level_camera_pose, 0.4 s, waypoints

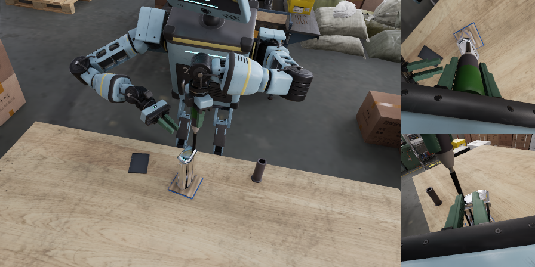R -44 757 847, 74 24 -63, -65 0 -76, 16. L 39 679 813, 0 100 -1, 46 -1 -89, 36. Base. Camera 1007, 5 67 74, 100 -8 0
R489689462574524437435500424016 L510670453500600499546499411036 B500500500

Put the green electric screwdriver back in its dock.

L510668453500600499546499411027
